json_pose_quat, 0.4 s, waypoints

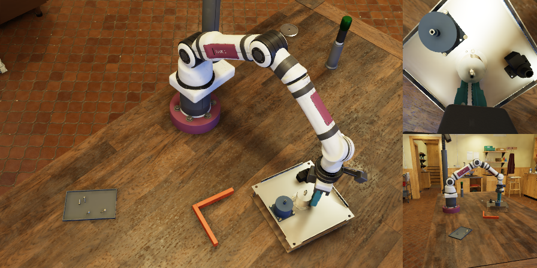R 493 -17 833, 1 0 -100, -46 89 0, 6. Camera 673 -657 1880, -42 44 -79, 70 71 2
{"arm": {"position": [0.493, -0.017, 0.833], "rotation": [0.003, -0.235, 0.972, 0.001], "gripper": 0.006}}

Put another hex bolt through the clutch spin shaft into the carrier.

{"arm": {"position": [0.493, -0.015, 0.831], "rotation": [0.001, -0.235, 0.972, 0.001], "gripper": 0.004}}
